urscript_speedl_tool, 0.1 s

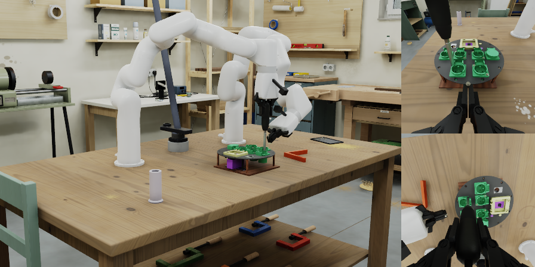R 265 260 1935, 0 100 -2, -78 -1 -63, 31. L 310 392 2041, -64 44 -63, -70 0 71, 2. Camera 498, 0 18 98, 100 0 0

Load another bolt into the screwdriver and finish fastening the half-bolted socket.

speedl(in_tool([0.000, 0.000, -0.020, 0.00, 0.00, 0.00]), a=5) # right
rq_move(255) # right
speedl(in_tool([0.000, 0.000, 0.000, 0.00, 0.00, 0.00]), a=5) # left
rq_move(255) # left
